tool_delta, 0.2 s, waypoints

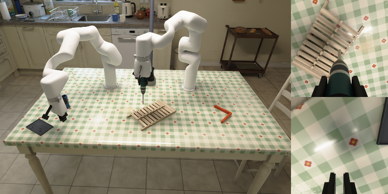R -506 801 939, 4 100 6, -87 0 50, 11. L -12 628 1084, 1 100 -1, -95 1 31, 34. Camera 891, 0 57 82, 100 -1 0

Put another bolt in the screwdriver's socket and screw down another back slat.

R525524500503497535500 L500500499500500500466
